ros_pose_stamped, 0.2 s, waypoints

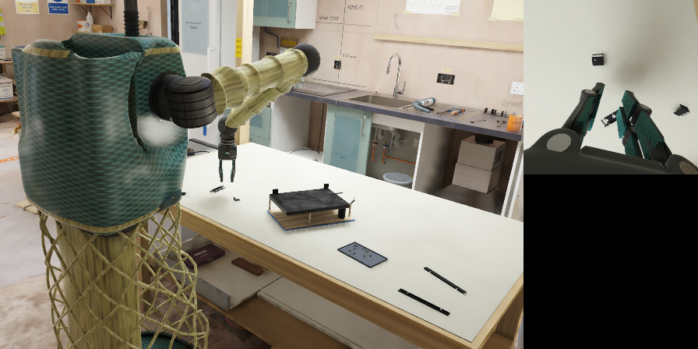R 610 78 91, 0 0 -100, -63 78 0, 33. Base. Camera -908 -1123 800, 78 52 -34, 57 -82 4
pose: {position: {x: 0.6096, y: 0.0780, z: 0.0907}, orientation: {x: 0.333, y: -0.943, z: 0.000, w: 0.001}}
gripper: {position: 0.0325}
base: {forward: 0.0000, left: 0.0000, turn_left: 0.000}

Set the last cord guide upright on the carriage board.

pose: {position: {x: 0.6145, y: 0.1006, z: 0.0876}, orientation: {x: 0.220, y: -0.975, z: 0.000, w: 0.001}}
gripper: {position: 0.0291}
